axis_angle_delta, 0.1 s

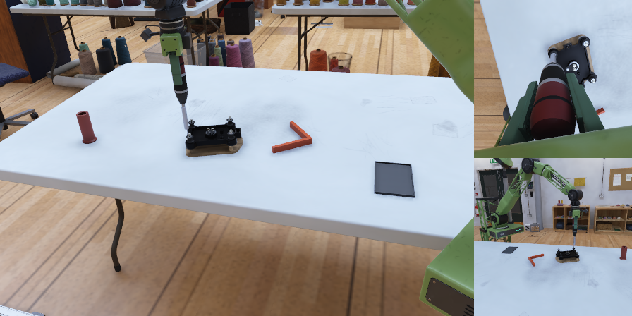R 953 149 236, 0 0 -100, 71 -71 0, 38. Base. Camera 1 750 653, 66 -54 -52, -67 -74 -7

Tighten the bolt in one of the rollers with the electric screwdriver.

position: -0.3 -0.4 -0.4; gripper: 0.0
base: 0.0 0.0 0.0
